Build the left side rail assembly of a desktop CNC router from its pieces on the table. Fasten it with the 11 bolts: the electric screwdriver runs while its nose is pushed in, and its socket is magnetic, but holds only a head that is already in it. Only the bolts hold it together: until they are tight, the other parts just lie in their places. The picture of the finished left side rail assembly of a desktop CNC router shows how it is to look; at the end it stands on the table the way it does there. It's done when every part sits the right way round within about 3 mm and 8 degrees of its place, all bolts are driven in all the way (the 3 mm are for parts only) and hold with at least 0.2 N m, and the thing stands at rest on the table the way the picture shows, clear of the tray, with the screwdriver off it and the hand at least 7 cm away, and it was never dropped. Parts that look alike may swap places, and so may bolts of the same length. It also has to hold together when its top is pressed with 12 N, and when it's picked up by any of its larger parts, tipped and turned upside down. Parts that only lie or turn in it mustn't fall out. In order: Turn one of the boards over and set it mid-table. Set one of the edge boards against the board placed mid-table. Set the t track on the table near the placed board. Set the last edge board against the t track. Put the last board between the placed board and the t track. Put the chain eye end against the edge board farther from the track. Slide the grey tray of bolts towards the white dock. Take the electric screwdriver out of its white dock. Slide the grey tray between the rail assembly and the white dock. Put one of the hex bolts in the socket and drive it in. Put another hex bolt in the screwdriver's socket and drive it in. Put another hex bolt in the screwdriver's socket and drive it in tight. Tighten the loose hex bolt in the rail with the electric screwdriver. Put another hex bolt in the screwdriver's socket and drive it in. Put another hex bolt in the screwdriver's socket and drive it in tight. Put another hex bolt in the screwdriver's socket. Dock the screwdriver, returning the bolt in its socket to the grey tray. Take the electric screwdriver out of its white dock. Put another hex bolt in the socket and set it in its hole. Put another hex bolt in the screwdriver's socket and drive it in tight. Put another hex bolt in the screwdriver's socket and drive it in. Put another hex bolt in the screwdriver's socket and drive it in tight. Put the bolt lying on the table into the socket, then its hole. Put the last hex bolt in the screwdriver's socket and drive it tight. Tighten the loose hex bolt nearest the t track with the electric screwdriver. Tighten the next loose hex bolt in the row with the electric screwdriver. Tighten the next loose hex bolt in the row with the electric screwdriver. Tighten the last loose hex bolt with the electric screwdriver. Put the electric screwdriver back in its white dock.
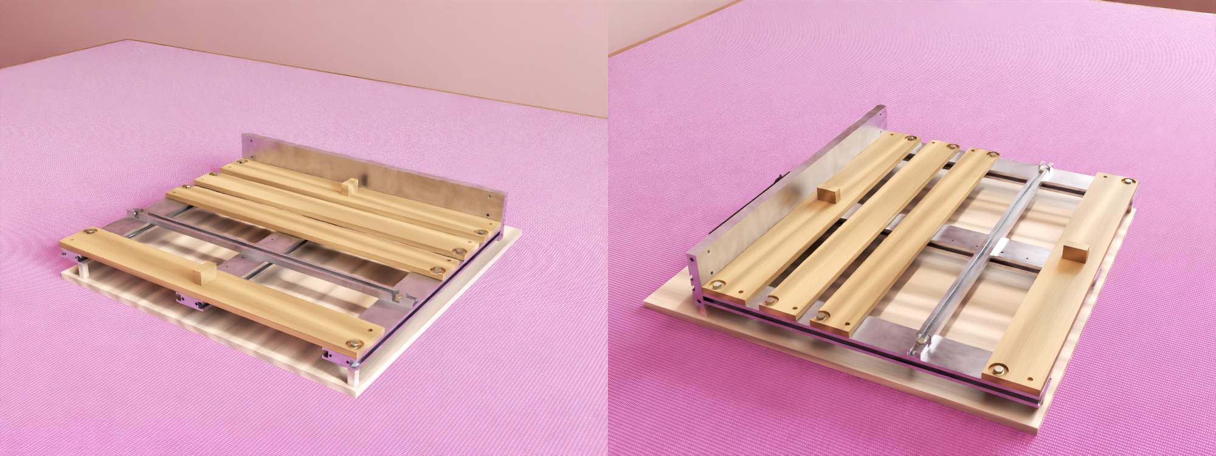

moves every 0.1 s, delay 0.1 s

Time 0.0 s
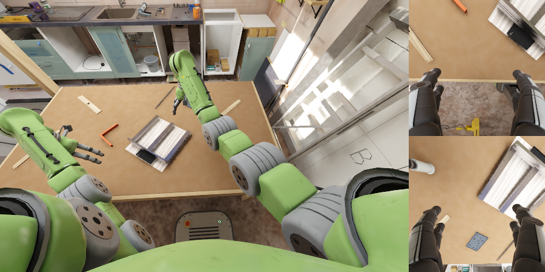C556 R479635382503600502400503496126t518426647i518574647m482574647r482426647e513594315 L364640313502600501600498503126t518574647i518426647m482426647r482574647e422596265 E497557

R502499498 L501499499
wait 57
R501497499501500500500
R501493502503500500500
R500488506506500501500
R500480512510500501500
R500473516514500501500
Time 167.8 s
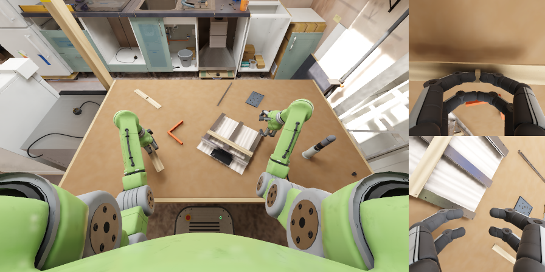C558 R580655364488592537503463593042t518471631i518529631m482528630r482472630e562636278 L433666341508599508445497583003t518510630i518491631m482494629r482506629e444624264 E500558

L548491503500495499500
L550494502500494499500
L551497502500494499500
L552499503500494499500
L552500504500494499500
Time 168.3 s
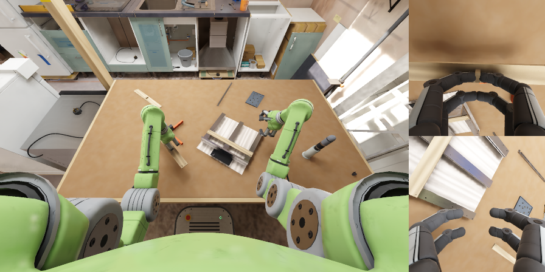C558 R580655364488592537503463593042t518471631i518529631m482528630r482472630e562636278 L460663343507599508436498577003t518510630i518491631m482494629r482506629e449621263 E500558

L550499504500495499500
L551499504500495499500
L554501504500494499500e516500514
Re500497499 L555502503500494499500
L554502502500495499500
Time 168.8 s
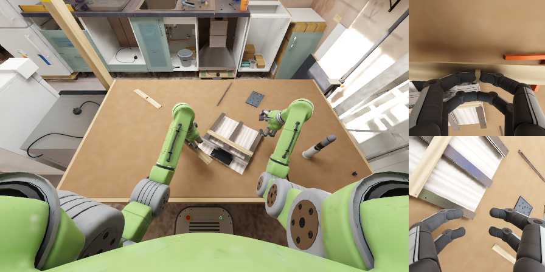C558 R580655364488592537503463593042t518471631i518529631m482528630r482472630e562636278 L489663346506599508428498570003t518510630i518491631m482494629r482506629e456619268 E500558

L553500503501495499500
L551501504501494499500e523498517
L550498505501494499500
L550499504500495499500
L548500503501495499500
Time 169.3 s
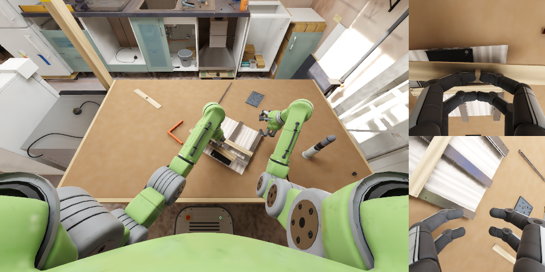C558 R580655364488592537503463593042t518471631i518529631m482528630r482472630e562636278 L517664348505599509421498562003t518510630i518492631m482494629r482506629e468616276 E500558

L543503503501495499500
L533507502501496499500
L520512501
L508516499500499499500
L500517498
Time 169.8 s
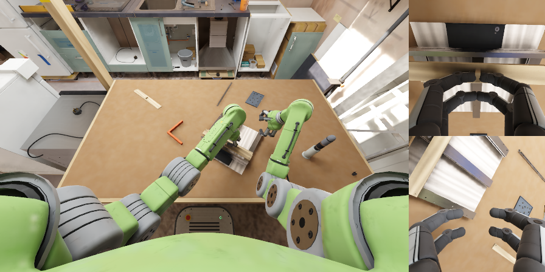C558 R580655364488592537503463593042t518471631i518529631m482528630r482472630e562636278 L535668350504599510417498556003t518510630i518492631m482494629r482506629e480612283 E500558

L497515498
L497511498
L498506499
hold
hold
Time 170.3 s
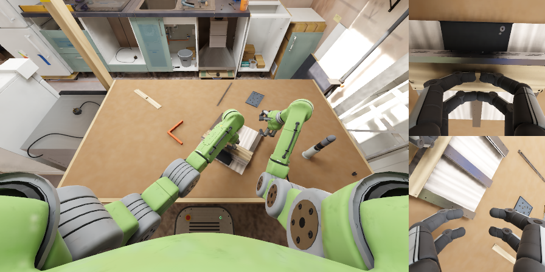C558 R580655364488592537503463593042t518471631i518529631m482528630r482472630e562636278 L535675349505599509417499556003t518510630i518492631m482494629r482506629e480614282 E500558

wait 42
L499500499
L498502498500500499500
L498504498500500498500
L498505498
L498505498499500499500
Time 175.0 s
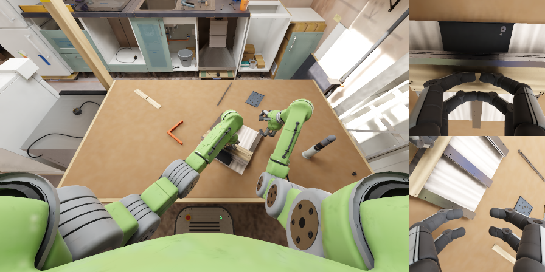C558 R580655364488592537503463593042t518471631i518529631m482528630r482472630e562636278 L534676349506599509417500556003t518510630i518492631m482494629r482506629e479615282 E500558

L499504498
L499502498
L498501499
L498501499
L498501499
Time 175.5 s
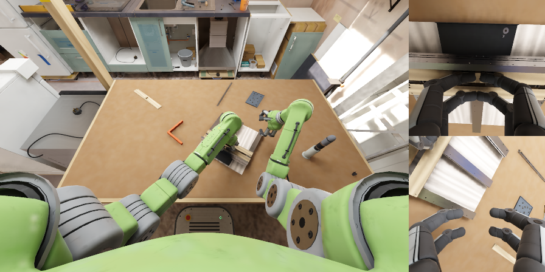C558 R580655364488592537503463593042t518471631i518529631m482528630r482472630e562636278 L534678348507599508417501556003t518510630i518492631m482494629r482506629e478616282 E500558

L499501499
L499501499
hold
L499501498
hold
hold
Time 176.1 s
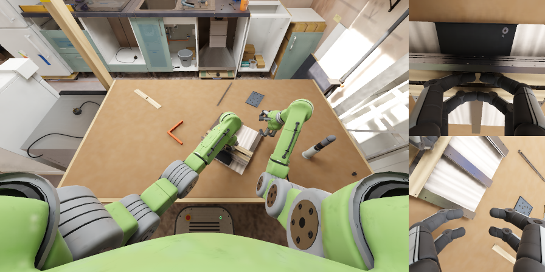C558 R580655364488592537503463593042t518471631i518529631m482528630r482472630e562636278 L534679348507599508417501556003t518510630i518492631m482494629r482506629e478616282 E500558

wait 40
Lt500495497i500508496m500506497r500494497
Lt500499499i500502499m500502499r500498499
Lt500501500i500499500m500499500r500501500
Lt500501500
Lt500502500i500498500m500498500r500502500
Lt500502500i500498500m500497500r500503500
Lt500507501i500493500m500492500r500508500
Lt500507501i500492500m500492501r500508501
Lt500506501i500494500
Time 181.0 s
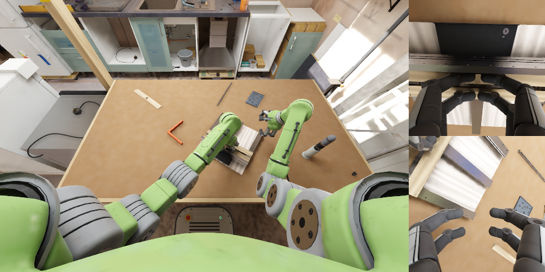C558 R580655364488592537503463593042t518471631i518529631m482528630r482472630e562636278 L534679348507599508417501556010t518514630i518488631m482490630r482510629e478616281 E500558

Lt500504501i500498500m500496501
hold
Lr500501500
L499498499
L499491499
L500481499t500499500
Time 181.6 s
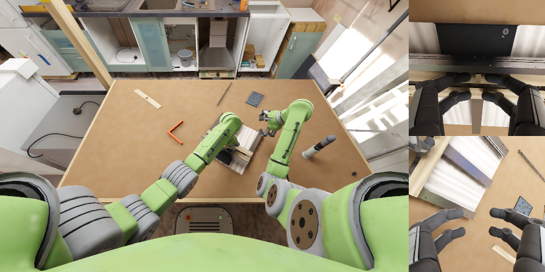C558 R580655364488592537503463593042t518471631i518529631m482528630r482472630e562636278 L534678348507599508417501556022t518520631i518483631m482483631r482517630e478616281 E500558

L501469499t500497500
L501463499
L500467500
L499476500
L499488499
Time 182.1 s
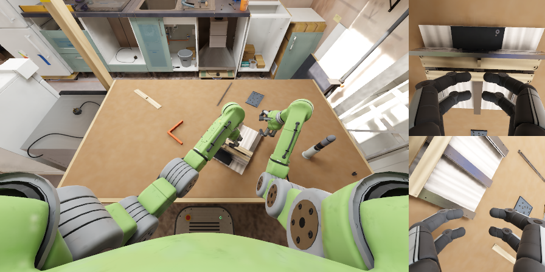C558 R580655364488592537503463593042t518471631i518529631m482528630r482472630e562636278 L534663348507599509417501556019t518518631i518483631m482483631r482517630e479611282 E500558

hold
L499499499
hold
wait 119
B500500495
B500500487
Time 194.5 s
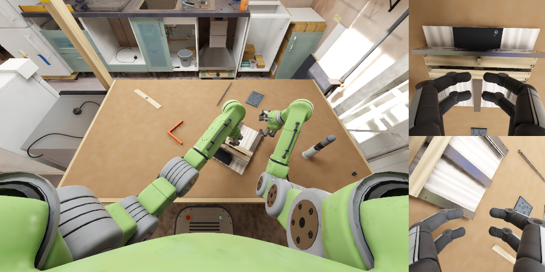C558 R580655364488592537503463593042t518471631i518529631m482528630r482472630e562636278 L534661348507599509417501556019t518517631i518483631m482483631r482517630e479610282 E500558

B500499478
B501499470
B501499461
B501499454
B500498447
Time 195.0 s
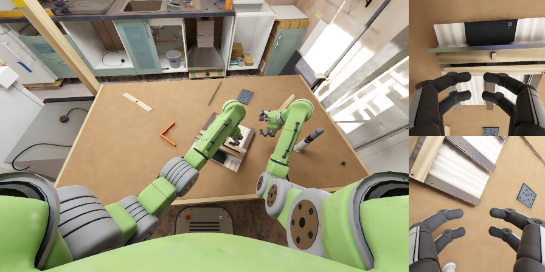C558 R580655364488592537503463593042t518471631i518529631m482528630r482472630e562636278 L534661348507599509417501556019t518517631i518483631m482483631r482517630e479610282 E500558

B501498440
B501498434
B501498430
B501498425
B501498422
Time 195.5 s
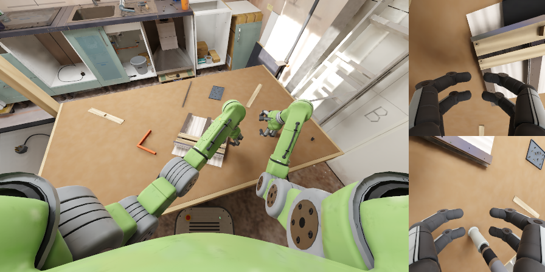C558 R580655364488592537503463593042t518471631i518529631m482528630r482472630e562636278 L534661348507599508417501556019t518517631i518483631m482483631r482517630e479610282 E500558

B501498419
B501498418
B501498418
B501498418
B501498419
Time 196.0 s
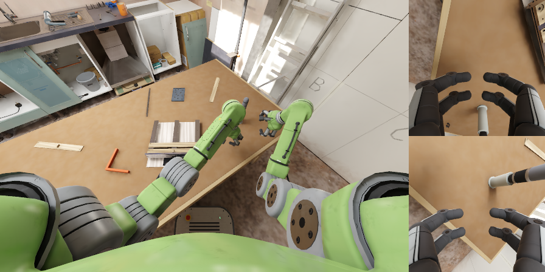C558 R580655364487592537503463593042t518471631i518529631m482528630r482472630e562636278 L534661348507599508417501556019t518517631i518483631m482483631r482517630e479610282 E500558

B501498421
B501497425
B501498429
B501498434
B501498439
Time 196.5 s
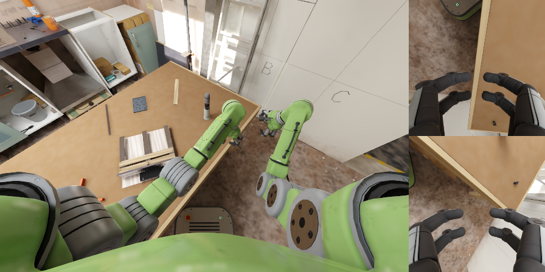C558 R580655364487592537503463593042t518471631i518529631m482528630r482472630e562636278 L534661348507599508417501556019t518517631i518483631m482483631r482517630e479610282 E500558

B501498446
B500499453
B500499461
B501499469
B501500477
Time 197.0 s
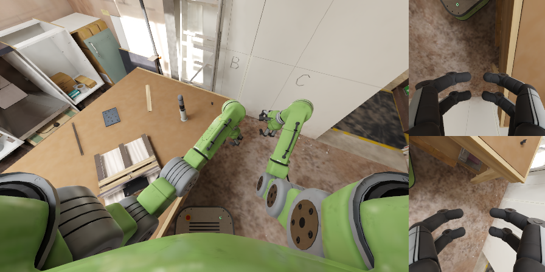C558 R580655364487592537503463593042t518471631i518529631m482528630r482472630e562636278 L534661348507599508417501556019t518517631i518483631m482483631r482517630e479610282 E500558

B500500486
B500500494
hold
hold
hold
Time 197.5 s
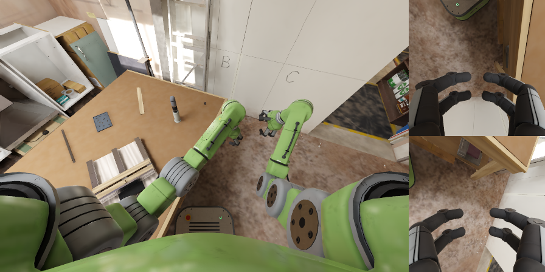C558 R580655364488592537503463593042t518471631i518529631m482528630r482472630e562636278 L534661348507599509417501556019t518517631i518483631m482483631r482517630e479610282 E500558

hold
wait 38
L496496503500497499500
L493493509500494499500t500501500i500498500m500498500r500502500
L487488518500489498500
L480484526500483496500i500499500
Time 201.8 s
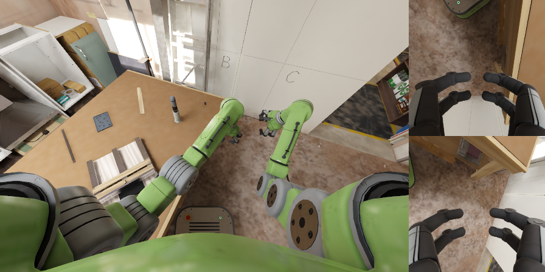C558 R580655364488592537503463593042t518471631i518529631m482528630r482472630e562636278 L532659351508599509414502551020t518518631i518482631m482482631r482517630e479609283 E500558

L475481532499478495500
L474478535499476494500
L472478535499476494500
L470478534500476495500
L469478533500476495500
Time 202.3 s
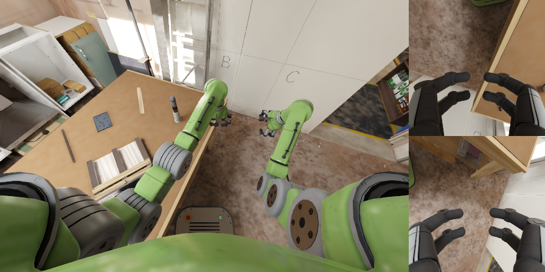C558 R580655364488592537503463593042t518471631i518529631m482528630r482472630e562636278 L518649370513598511401512511021t518518631i518481631m482481631r482519630e474602292 E500558

L467478533500476495500
L465480532500476494500
L463482531500476494500
L460483529500477494500
L458484527500477495500
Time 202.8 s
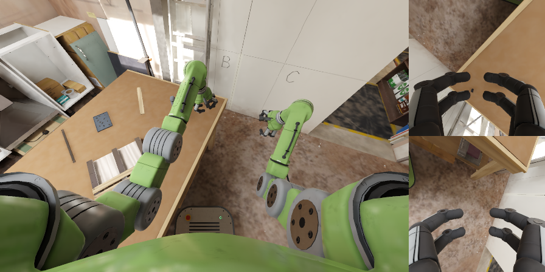C558 R580655364488592537503463593042t518471631i518529631m482528630r482472630e562636277 L499638389517597517408522467021t518518631i518481631m482481631r482519630e467594302 E500558

L456485525500477495500
L455485524501478494500
L455487522501478494500
L455490519500477494500
L453491516501477494500
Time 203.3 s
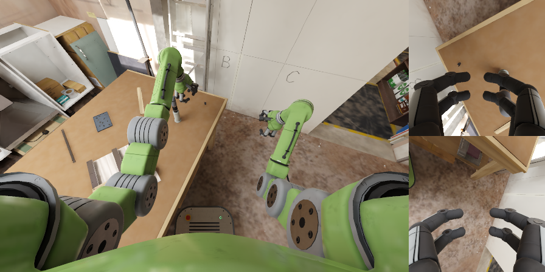C558 R580655364488592537503463593042t518471631i518529631m482528630r482472630e562636277 L475631403519595524433530432021t518518631i518481631m482481631r482519630e457588309 E500558

L452493514501477494500
L450494513501478494500
L449494512501478494500
L448494508502478494500e478500503
L448495505502478494500
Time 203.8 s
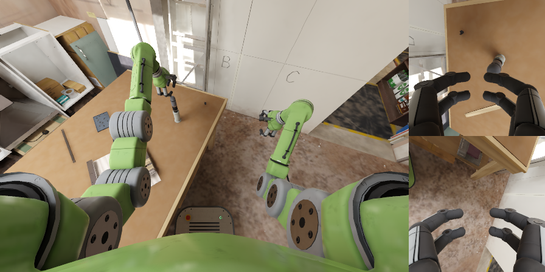C558 R580655364488592537503463593042t518471631i518529631m482528630r482472630e562636277 L447628410518593533472537411021t518518631i518481631m482481631r482519630e445584312 E500558

L450498501502478494500
L453500499502478494500
L453503497502478494500
L451503496502479494500
L449504494502479494500
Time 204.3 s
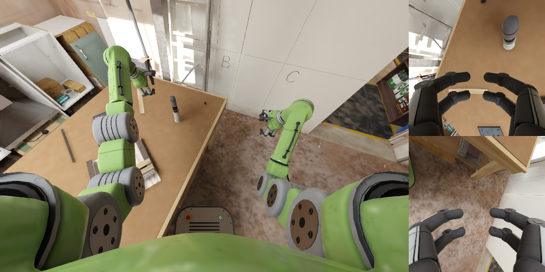C558 R580655364488592537503463593042t518471631i518529631m482528630r482472630e562636278 L420628410514590542514540410021t518518631i518481631m482481631r482519630e434585310 E500558

L449505492502479494500
L450507489502479494500
L451508487503480494500
L451508486503480494500
L452508485503480494500
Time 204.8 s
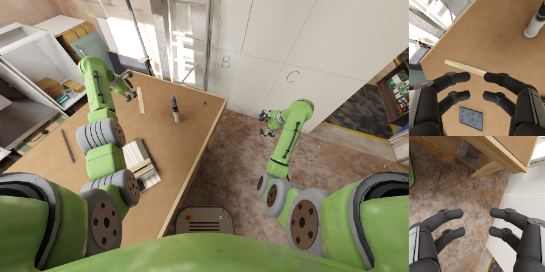C558 R581655364488592537503463593042t518471631i518529631m482528630r482472630e563636278 L393632405507587550552539424021t518518631i518481631m482481631r482519630e424587305 E500558

L454510483504480494500
L456513480504480494500
L457514476503480494500
L458514473504481495500
L459516472504481495500
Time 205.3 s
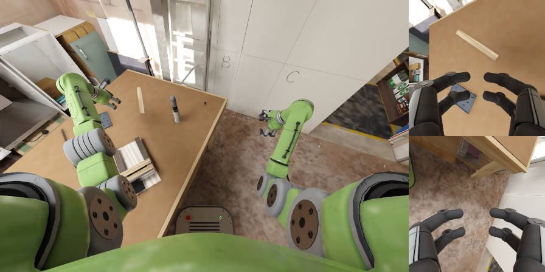C558 R581655364488592537502463593042t518471631i518529631m482528630r482472630e563636278 L368639394498583555580534451021t518518631i518481631m482481631r482519630e415592298 E500558

L460517473504481495500
L460517473504482495500e489514486
Re500498500 L461518472504482494500
L463518469505482494500
L465517466505482496500
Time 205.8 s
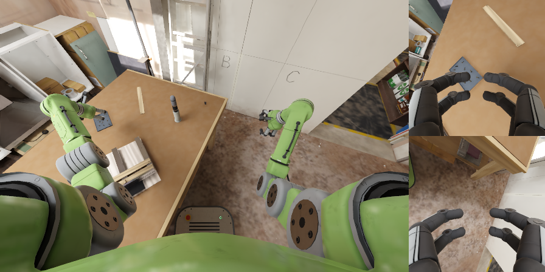C558 R581655364488592537502463593042t518471631i518529631m482528630r482472630e563637278 L346649379487580559595527484021t518518631i518482631m482481631r482519630e409599289 E500558

L467520465505482496500
L467517467505482495500
L469518466505482495500
L470520464506482496500
L472519462506483496500
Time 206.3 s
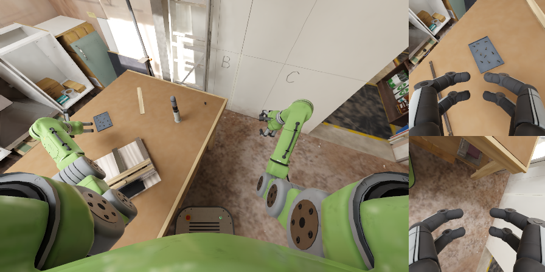C558 R581655364488592537502463593042t518471631i518529631m482528630r482472630e563636278 L328661361475576560597517519021t518518631i518482631m482481631r482519630e406605280 E500558

L474516461506483496500
L475516460506483496500
L476519461506483496500
L478520463506484496500
L481519466505485497500
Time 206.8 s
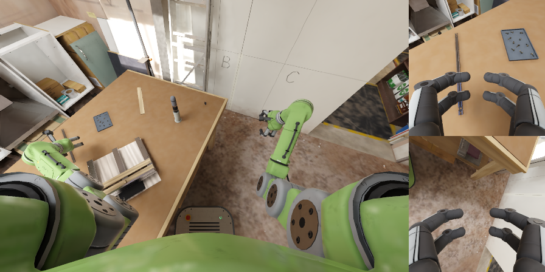C558 R581655364488592537503463593042t518471631i518529631m482528630r482472630e563636278 L314671341462572558587505550021t518518631i518482631m482481631r482519630e404610271 E500558

L486514473504488498500
L490508482503492499500
L495504491
hold
hold
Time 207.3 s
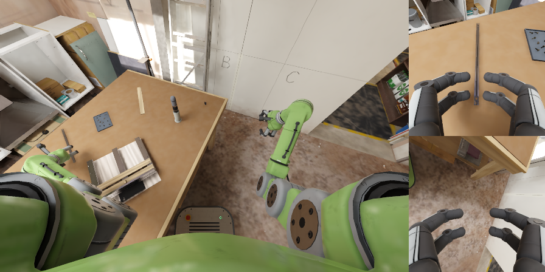C558 R581655364488592537502463593042t518471631i518529631m482528630r482472630e563636278 L308677331456570556578499563021t518518631i518482631m482481631r482519630e403613267 E500558

hold
hold
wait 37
L500502499
L500505499
L500510499
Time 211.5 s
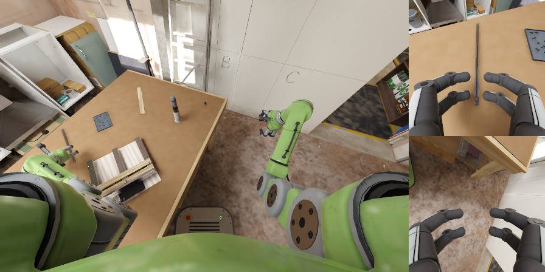C558 R581655364488592537503463593042t518471631i518529631m482528630r482472630e563636278 L308678331456570556578499563021t518518631i518482631m482481631r482519630e403613267 E500558

L500514499
L500515499
L500512499
L501508499
L500504499
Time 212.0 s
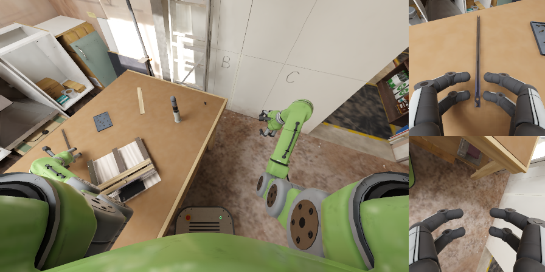C558 R581655364488592537502463593042t518471631i518529631m482528630r482472630e563636278 L308685331456570556578499562021t518518631i518482631m482481631r482519630e401614268 E500558

L501502499
hold
hold
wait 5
Lt500498500i500502500m500502500r500499500
L501500499t500494500i500505500m500505500r500495500
